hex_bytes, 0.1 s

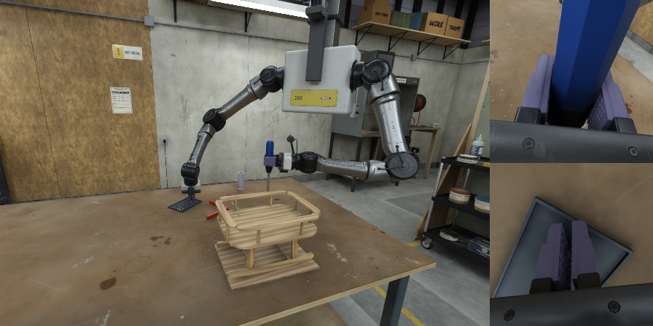R -271 498 1148, -6 95 30, 98 0 18, 6. L 101 234 961, -99 0 17, 17 -1 99, 32. Base. Camera 519, 1 25 97, 100 -3 0

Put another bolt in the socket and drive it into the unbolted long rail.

7F87FC7FD7FB80280CD92800800800800800800C82800800800
